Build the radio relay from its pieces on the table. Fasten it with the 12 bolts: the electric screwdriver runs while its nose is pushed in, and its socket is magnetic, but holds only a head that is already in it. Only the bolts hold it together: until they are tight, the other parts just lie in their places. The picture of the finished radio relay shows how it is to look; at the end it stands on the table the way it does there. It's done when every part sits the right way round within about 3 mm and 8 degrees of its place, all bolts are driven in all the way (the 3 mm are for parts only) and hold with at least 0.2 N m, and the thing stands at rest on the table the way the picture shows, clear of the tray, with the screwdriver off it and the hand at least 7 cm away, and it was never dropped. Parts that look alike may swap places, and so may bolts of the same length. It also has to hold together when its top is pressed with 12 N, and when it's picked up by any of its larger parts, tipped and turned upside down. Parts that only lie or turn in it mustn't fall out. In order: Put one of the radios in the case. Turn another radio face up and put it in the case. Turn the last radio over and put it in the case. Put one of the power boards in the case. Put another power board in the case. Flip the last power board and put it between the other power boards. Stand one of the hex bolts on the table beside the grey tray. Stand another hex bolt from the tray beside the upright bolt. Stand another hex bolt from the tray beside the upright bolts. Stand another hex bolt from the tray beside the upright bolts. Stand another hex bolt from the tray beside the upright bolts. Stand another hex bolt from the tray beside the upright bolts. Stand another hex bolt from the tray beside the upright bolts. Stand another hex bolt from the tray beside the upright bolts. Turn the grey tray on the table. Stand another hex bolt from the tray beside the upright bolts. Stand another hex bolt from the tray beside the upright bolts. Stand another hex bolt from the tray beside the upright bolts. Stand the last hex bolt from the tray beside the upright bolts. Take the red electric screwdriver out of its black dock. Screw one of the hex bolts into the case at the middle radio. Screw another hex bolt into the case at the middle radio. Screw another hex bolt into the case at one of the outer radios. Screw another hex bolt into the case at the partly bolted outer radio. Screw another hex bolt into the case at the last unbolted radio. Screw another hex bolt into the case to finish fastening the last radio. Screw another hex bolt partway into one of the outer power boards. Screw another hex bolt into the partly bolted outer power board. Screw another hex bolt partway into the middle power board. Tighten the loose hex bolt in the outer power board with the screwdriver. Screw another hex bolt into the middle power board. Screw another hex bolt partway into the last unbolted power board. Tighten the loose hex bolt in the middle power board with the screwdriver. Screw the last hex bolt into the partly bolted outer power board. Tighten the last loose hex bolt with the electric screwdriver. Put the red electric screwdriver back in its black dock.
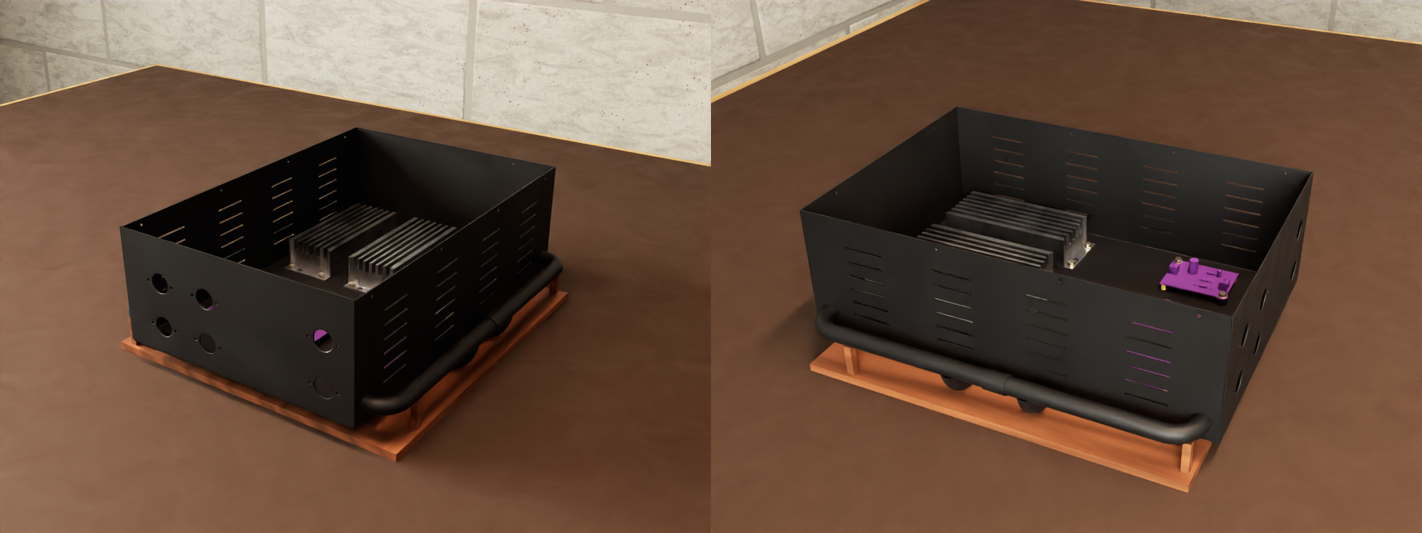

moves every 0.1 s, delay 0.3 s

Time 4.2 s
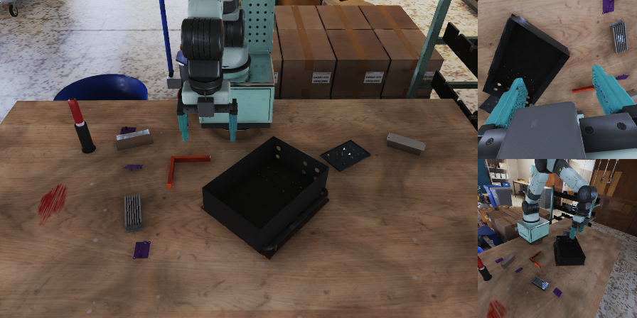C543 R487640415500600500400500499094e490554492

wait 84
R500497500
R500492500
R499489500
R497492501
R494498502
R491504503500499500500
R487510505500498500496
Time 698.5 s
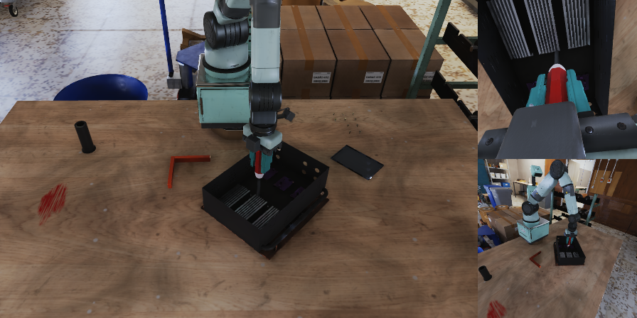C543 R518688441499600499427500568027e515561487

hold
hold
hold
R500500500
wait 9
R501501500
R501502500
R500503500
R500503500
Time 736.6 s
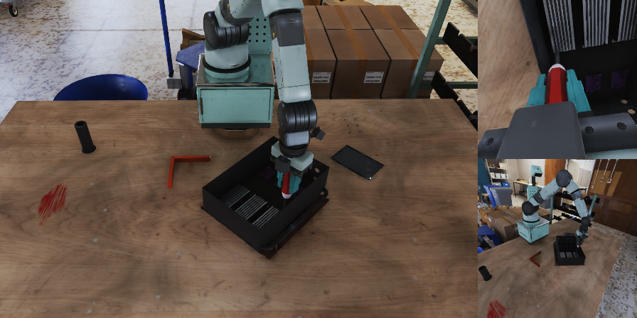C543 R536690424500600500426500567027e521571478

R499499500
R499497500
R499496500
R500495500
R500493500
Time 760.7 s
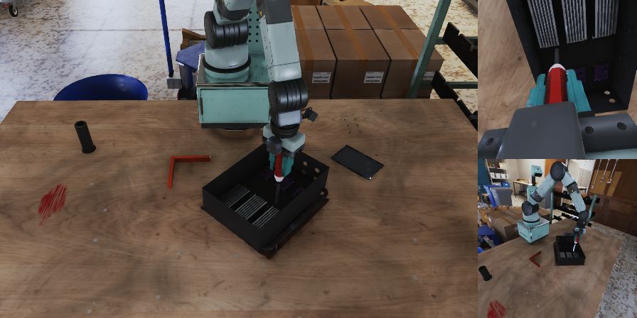C543 R530681430500600500426500568027e514563484

hold
hold
hold
hold
hold
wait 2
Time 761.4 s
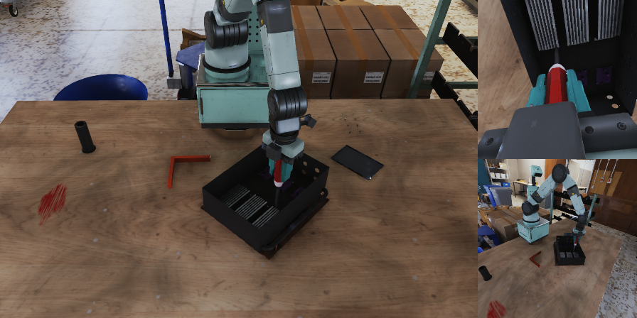C543 R530685431500600500426500568027e514565482

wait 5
R499500499
R498502497
R498502496
R499502498
hold
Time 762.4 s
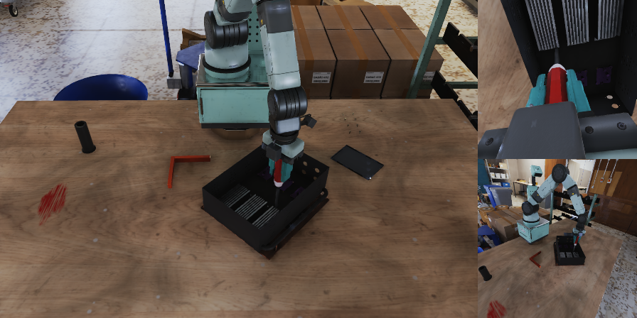C543 R530685430500600500426500568027e514565482

R500501501
R500500500
hold
hold
hold
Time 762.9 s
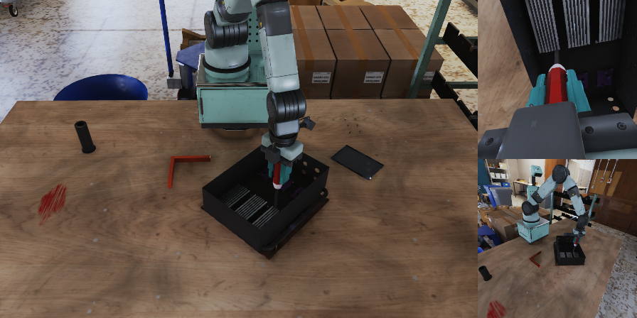C543 R530686430500600500426500568027e514566481

hold
hold
hold
R499499500
R498500499501500499500
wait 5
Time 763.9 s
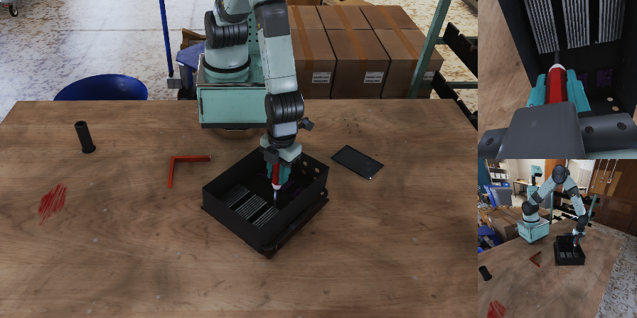C543 R529687429501600501426500568027e513566480

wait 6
R500500500
hold
R500501500
hold
hold
hold
R500500500
hold
hold
R500500500
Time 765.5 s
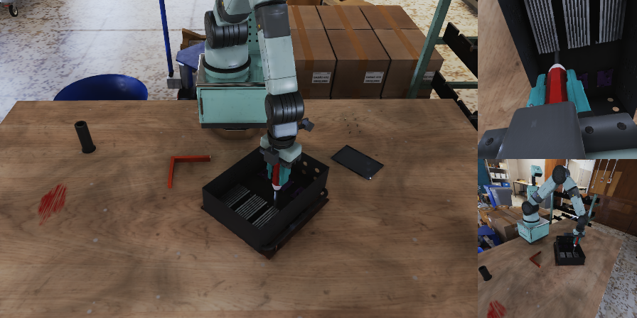C543 R529687429501600501426500568027e513566480

hold
R500501500
hold
hold
R500500500
hold
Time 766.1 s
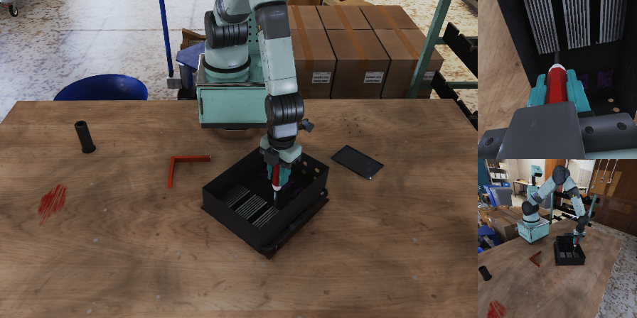C543 R529688429501600501426500568027e513567479

hold
R500500500
hold
R500500500
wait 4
Re508500503
hold
hold
R500500500
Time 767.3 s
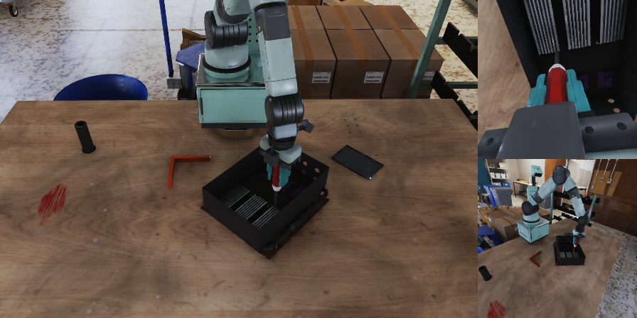C543 R529688429501600501426500568027e513567479

hold
R500502500
R500503500
hold
R500503500
hold
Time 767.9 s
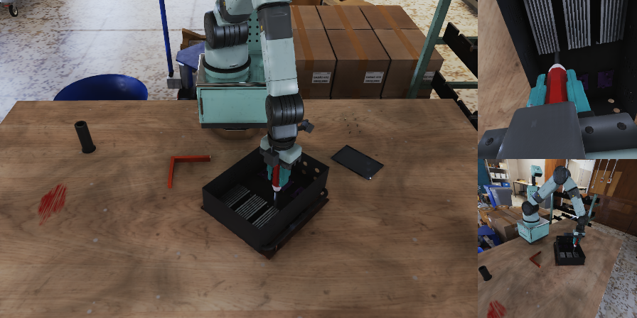C543 R529688429501600501426500568027e516567480

R500503500
R500504501
hold
hold
R500503500
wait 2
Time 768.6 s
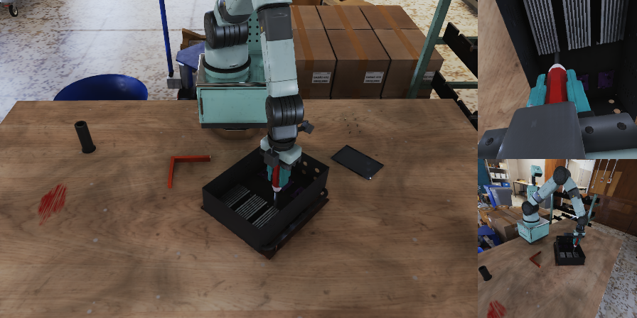C543 R529689429501600501426500568027e516567479

R500504500
hold
hold
hold
R500504501
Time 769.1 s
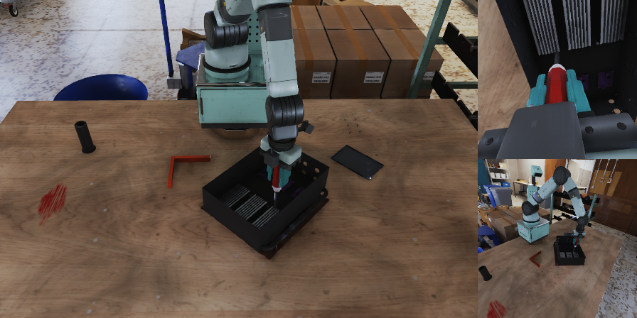C543 R529689429501600501426500568027e516568479

hold
hold
hold
hold
R500504500
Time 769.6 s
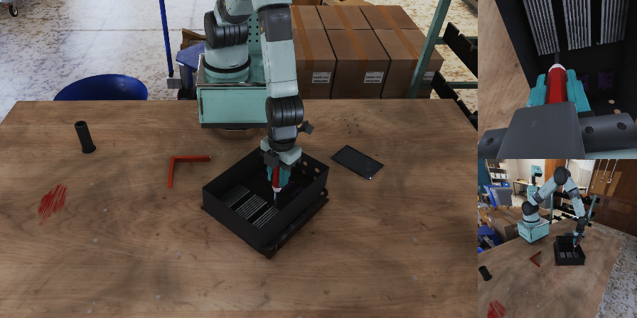C543 R529689429501600501426500568027e516568479

hold
hold
hold
hold
R500504501
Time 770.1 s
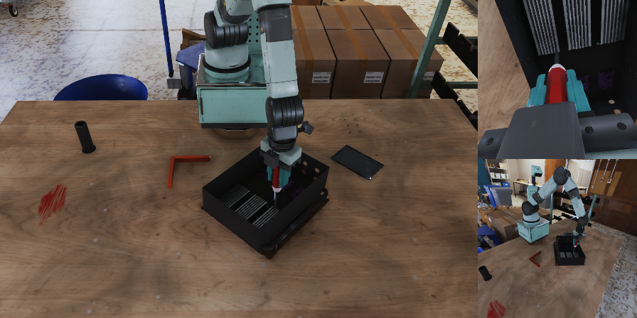C543 R529689429501600501426500568027e516568479

hold
R500504500
R500504500
hold
hold
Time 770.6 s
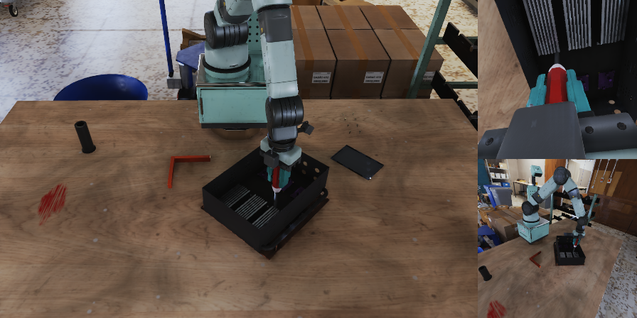C543 R529690429501600501426500568027e516568479

hold
hold
hold
hold
hold
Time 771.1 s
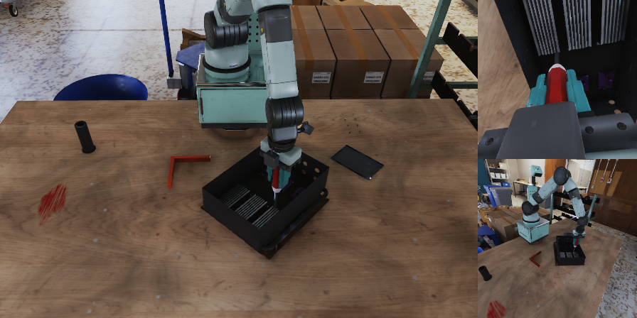C543 R529690429501600501426500568027e516568479

hold
Re509502501
hold
R500502501
R500500501
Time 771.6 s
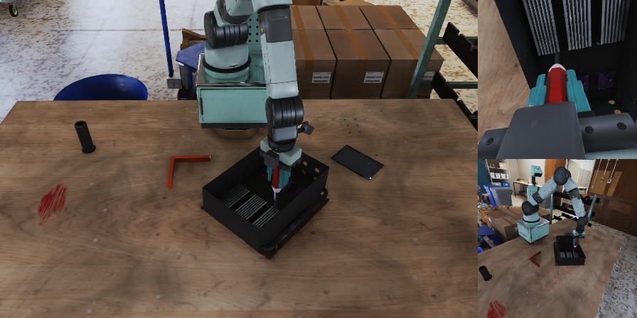C543 R529690429501600501426500568027e516568479

R500497501
R500496501
R500495500
R500494500
R500495499
